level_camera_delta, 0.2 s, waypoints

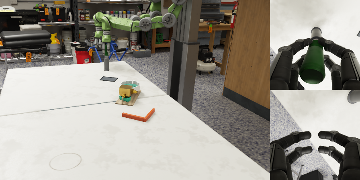R -288 451 2101, 0 100 0, -16 0 -99, 12, tips 18 -14 131, 18 14 131, -18 14 131, -18 -14 131. L -215 456 1944, -3 100 1, 2 1 -100, 11, tips 21 14 144, 18 -14 147, -18 -4 144, -18 8 147. Base. Camera 1355, 1 37 93, 100 -3 0

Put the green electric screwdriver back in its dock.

R500500500500500500500t500500500i500500500m500500500r500500500 L502501501500500499502t499501500i500499499m500498500r500501499 B500500500
